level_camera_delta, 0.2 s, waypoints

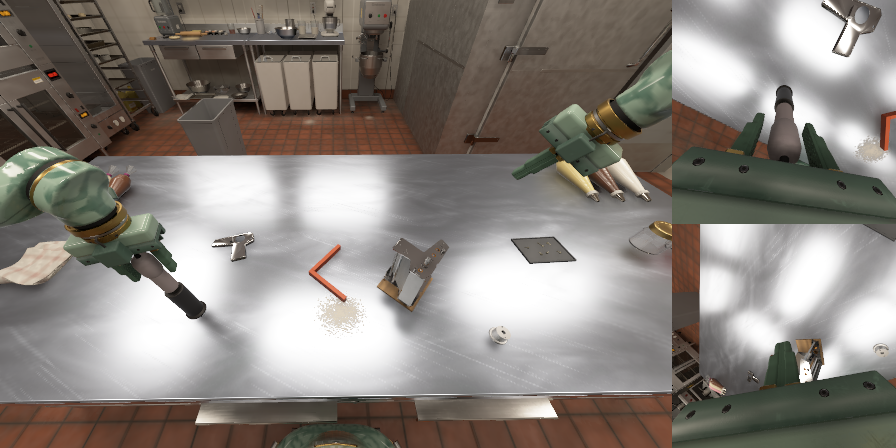R 389 265 405, -32 88 34, 65 47 -60, 0. L -364 385 242, 0 100 -1, 94 0 33, 54. Base. Head 0 46. Camera 576, 0 72 69, 100 0 0

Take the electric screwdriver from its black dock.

R500500500500500500501 L500506500500500500500 B500500500 E500500
